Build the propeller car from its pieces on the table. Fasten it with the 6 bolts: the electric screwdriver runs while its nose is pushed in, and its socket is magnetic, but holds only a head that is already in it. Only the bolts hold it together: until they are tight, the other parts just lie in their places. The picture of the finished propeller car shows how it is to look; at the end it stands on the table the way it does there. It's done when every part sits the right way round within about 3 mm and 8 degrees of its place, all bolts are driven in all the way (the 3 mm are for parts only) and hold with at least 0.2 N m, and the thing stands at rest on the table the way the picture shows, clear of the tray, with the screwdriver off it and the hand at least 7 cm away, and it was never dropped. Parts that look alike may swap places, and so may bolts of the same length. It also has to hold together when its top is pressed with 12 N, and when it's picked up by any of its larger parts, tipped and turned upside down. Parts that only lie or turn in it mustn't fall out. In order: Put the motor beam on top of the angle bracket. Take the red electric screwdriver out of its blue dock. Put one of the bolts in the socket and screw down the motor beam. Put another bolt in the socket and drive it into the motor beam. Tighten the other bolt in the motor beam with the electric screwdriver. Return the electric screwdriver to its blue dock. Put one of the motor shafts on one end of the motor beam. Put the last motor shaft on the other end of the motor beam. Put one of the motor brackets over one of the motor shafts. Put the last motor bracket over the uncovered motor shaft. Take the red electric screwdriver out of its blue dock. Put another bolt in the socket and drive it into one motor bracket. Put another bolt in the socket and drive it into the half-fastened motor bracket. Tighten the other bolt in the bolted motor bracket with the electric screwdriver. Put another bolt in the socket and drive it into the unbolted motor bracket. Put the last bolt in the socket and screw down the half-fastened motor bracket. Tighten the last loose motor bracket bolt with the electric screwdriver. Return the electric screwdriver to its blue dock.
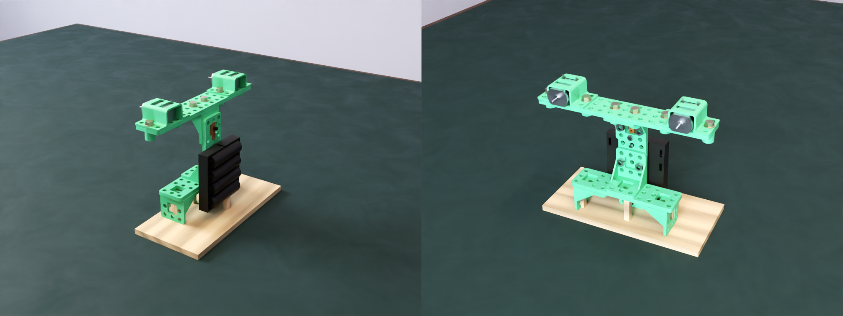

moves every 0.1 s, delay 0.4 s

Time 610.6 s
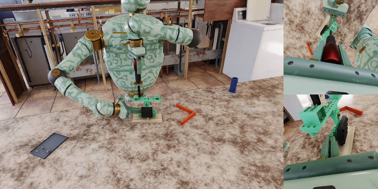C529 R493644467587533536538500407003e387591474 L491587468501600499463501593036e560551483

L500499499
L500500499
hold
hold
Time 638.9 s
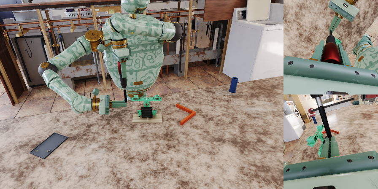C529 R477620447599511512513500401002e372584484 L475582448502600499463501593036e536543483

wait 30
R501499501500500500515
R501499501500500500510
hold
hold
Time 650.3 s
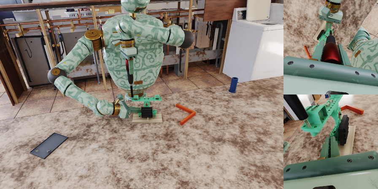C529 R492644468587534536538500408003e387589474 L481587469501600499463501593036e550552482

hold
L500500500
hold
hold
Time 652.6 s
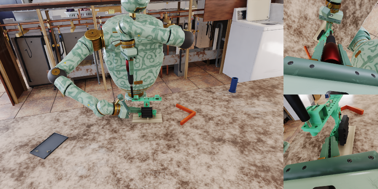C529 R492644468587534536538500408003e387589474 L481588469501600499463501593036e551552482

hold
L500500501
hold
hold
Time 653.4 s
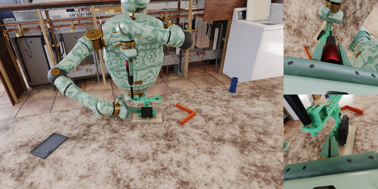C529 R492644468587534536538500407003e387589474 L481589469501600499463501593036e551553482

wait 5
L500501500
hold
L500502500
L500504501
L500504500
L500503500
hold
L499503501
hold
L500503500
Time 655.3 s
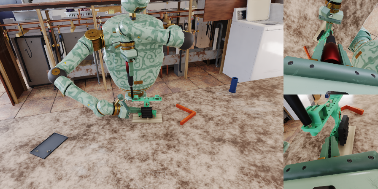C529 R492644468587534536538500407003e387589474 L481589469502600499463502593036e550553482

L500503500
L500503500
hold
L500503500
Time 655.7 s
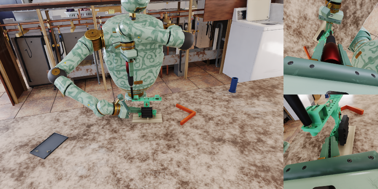C529 R492644468587534536538500407003e387589474 L481590469501600499463501593036e551553482

hold
L500503500
hold
L500503500
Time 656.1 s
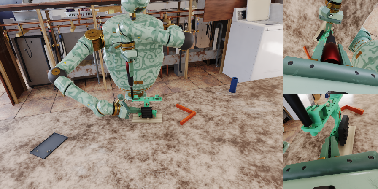C529 R492644468587534536538500407003e387589474 L481590469501600499463501593036e551553482

hold
L500503500
hold
L500503500
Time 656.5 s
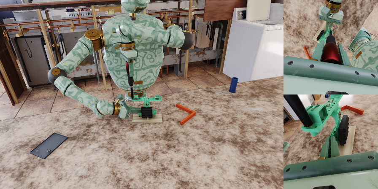C529 R492644468587534536538500407003e387589474 L481590469501600499463501593036e551554482

hold
L500503500
hold
L500503500
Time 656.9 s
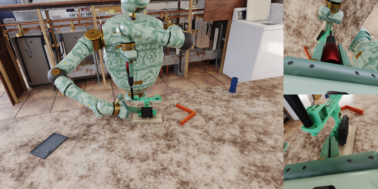C529 R492644468587534536538500407003e387589474 L481590469501600499463501593036e551554482

L500504500
hold
hold
hold
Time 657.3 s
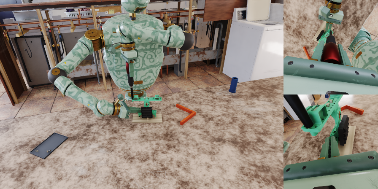C529 R492644468587534536538500407003e387589474 L481590469501600499463501593036e551554482

hold
hold
hold
hold
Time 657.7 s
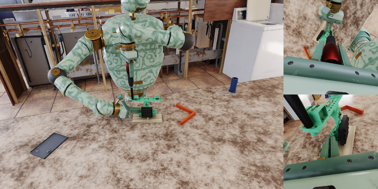C529 R492644468587534536538500407003e387589474 L481591469501600499462501593036e551554482

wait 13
L500502501
L500499501
L500493500
L500487500
L501481500
L506481500
L515488500
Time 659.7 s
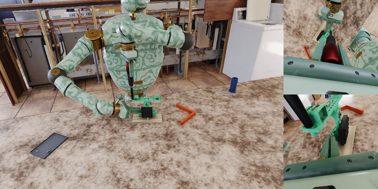C529 R492644468587534536538500407003e387589474 L481590469501600499463501593036e551554482

L521494500
L522499500
L517504500
L509509500
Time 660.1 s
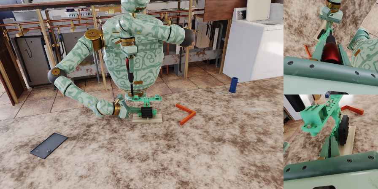C529 R492644468587534536538500408003e387589474 L482584469501600499463501593036e551549482

L503510500
L500506500
hold
hold
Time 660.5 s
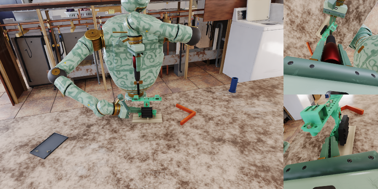C529 R492644468587534536538500408003e387589474 L491584469501600499463501593036e560549483

hold
hold
hold
hold
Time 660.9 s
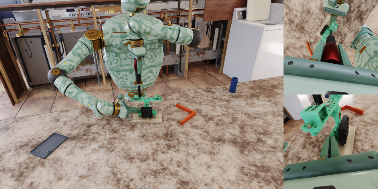C529 R492644468587534536538500408003e387589474 L491587468501600499463501593036e560551483

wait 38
L499500500
L498502500e498507498
Re501498497 L499503500
L500503500
L501501500
L500502501
L500502500
L500503500
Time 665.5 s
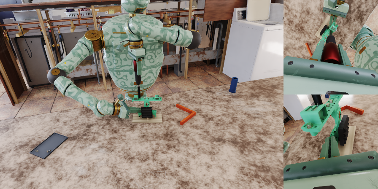C529 R492644468587534536538500408003e387589474 L491588468501600499463501593036e560553483

L501504500
L501505500
hold
L500504499
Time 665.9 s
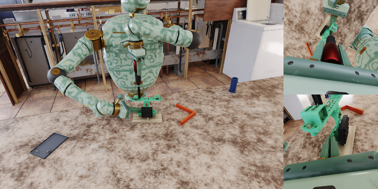C529 R492644468587534536538500407003e387589473 L491589468501600499463501593036e560553483

L500504500
hold
hold
hold
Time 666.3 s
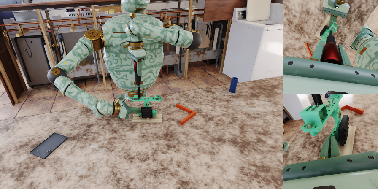C529 R492644468587534536538500407003e387589473 L491589468501600499463501593036e560554483

L500504500
hold
L500503500
hold
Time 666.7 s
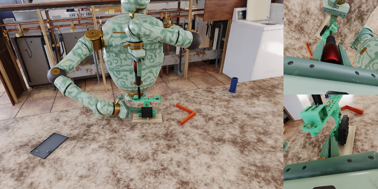C529 R492644468587534536538500407003e387589473 L491590468501600499463501593036e560554483

L501504500
hold
L500504500
hold
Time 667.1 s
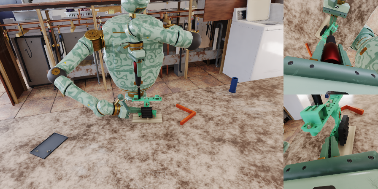C529 R492644468587534536538500407003e387589473 L491590468501600499463501593036e560554483

hold
hold
hold
hold
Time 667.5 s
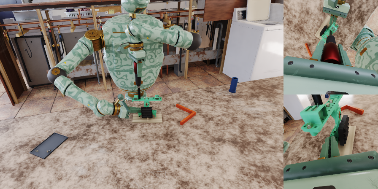C529 R492644468587534536538500407003e387589473 L491591468501600499462501592036e560555483

hold
hold
hold
hold
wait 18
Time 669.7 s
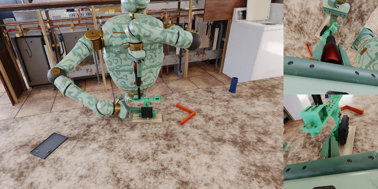C529 R492644468587534536538500407003e387589473 L491591468501600499463501593036e560555483

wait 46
L500501500
L500500500
L500499500
L500498500
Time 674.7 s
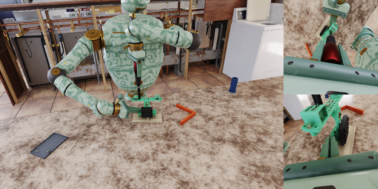C529 R492644468587534536538500407003e387589473 L491591468501600499463501593036e560555483

L500496500
L500494500
L500492501
L500493501
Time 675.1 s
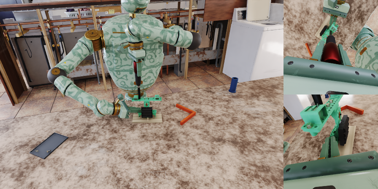C529 R492644468587534536538500407003e387589473 L491590468501600499463501593036e560554483

hold
R498500500
R493496498
R487490495500500502500
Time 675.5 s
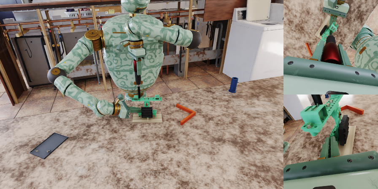C529 R492644468587534536538500408003e387589473 L491588469501600499463501593036e560553483

R483485493500500503500
R477486489501501506515
R468490485501502510500
R460492481502503514500
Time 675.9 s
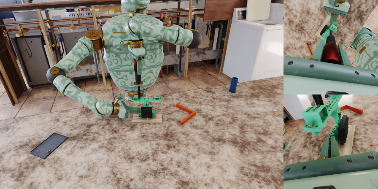C529 R490643467587535536538500407003e386588474 L491588468501600499463501593036e560552483

R454494478502504516500
R451496476501504516500e484470507
R451498476501505516500
R452500475501505516500
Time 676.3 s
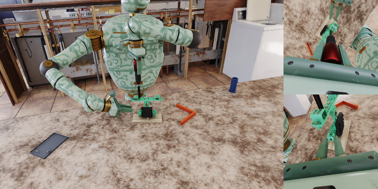C529 R479638461583544534535506407018e379579475 L491588468501600499463501593036e560552483

R452503475501505516500
R452503474501506517500
R451503474500506517500e497485502
R451503475500506516500
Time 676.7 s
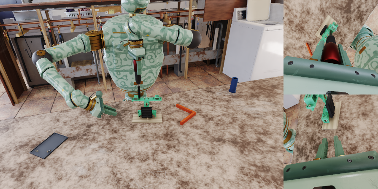C529 R457637451573562529526515405018e372567478 L491588468501600499463501593036e560552483

R451503476500507516500
R450503477499508516500e497497504
R449503476498507516500
R449505476498508516500
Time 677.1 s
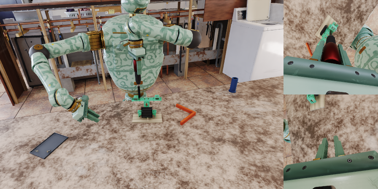C529 R436638440559577524513521403018e369561481 L491588468501600499463501593036e560552483

R450506474498508516500e502501497
R450506474498508515500
R450506475497508515500
R450506476496508515500
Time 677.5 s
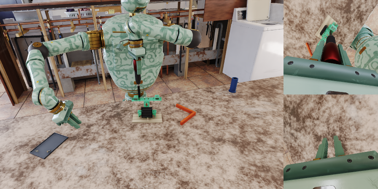C529 R414639430542589517497521402018e368558482 L491588469501600499463501593036e560552483

R450508477496509515500
R453510476496509515500
R458513478496508513500
R467514482496506511500
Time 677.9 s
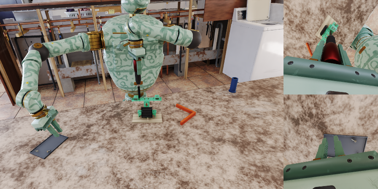C529 R392642419524597510481515403018e369559481 L491588468501600499463501593036e560552483

R479514488496504508500
R490511494497502505500
R496505498
hold
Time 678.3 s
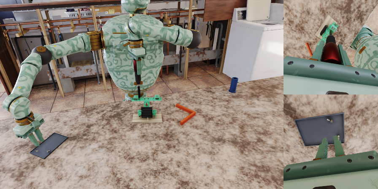C529 R373647410506600504467505406018e374562476 L491588468501600499463501593036e560552483

R500500500
hold
hold
hold
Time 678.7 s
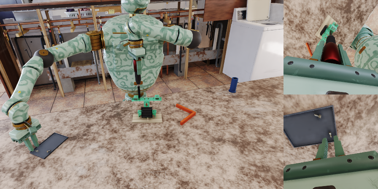C529 R369650407500600501464500407018e377565474 L491588468501600499463501593036e560552483

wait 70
R500500501500501500497
R500503500500500500496
R500507500
R500508500500500500497
R500506501
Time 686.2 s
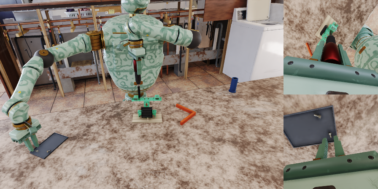C529 R369650407500600500464500407018e377565474 L491588468501600499463501593036e560552483

R500504501500500500497
R500503500
R500501500500500500503
hold
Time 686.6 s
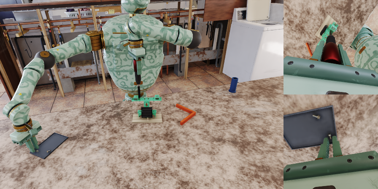C529 R369653407500600501464500407011e378567473 L491588468501600499463501593036e560552483

hold
R500500500500500500497
hold
hold
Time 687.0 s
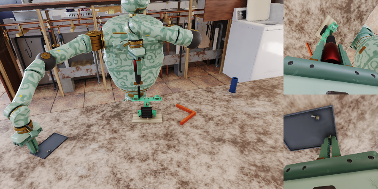C529 R369655407500600501464501407008e379568473 L491588468501600499463501593036e560552483

R500499501499500500509
hold
R500499501500500500497
R500499500500500500497
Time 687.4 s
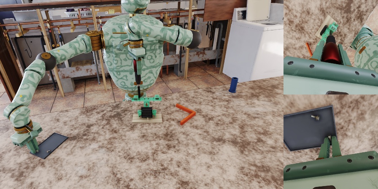C529 R369655407500600501464501407008e379568472 L491588468501600499463501593036e560552483

hold
hold
hold
hold
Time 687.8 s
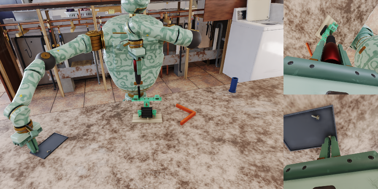C529 R369655407500600500464500407003e378568473 L491588468501600499463501593036e560552483

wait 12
R500497501
R500490501
R501483501500500499500
R504479502500499497500
R511479505501498494500
R523478510502497490500
